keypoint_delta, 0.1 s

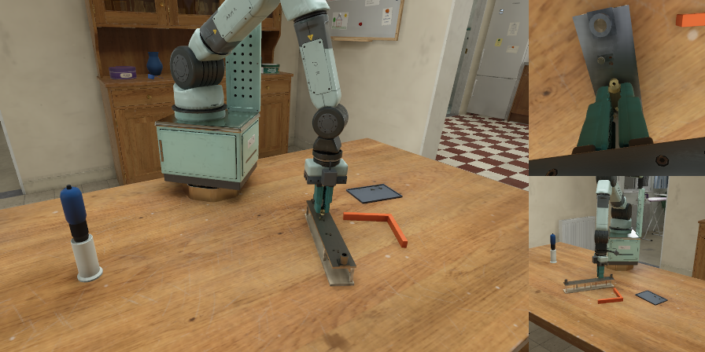R 153 401 732, 0 100 0, 100 0 7, 11. Camera 472, 1 40 92, 100 -2 0

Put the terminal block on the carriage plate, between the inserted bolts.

R500500500511501501490501499
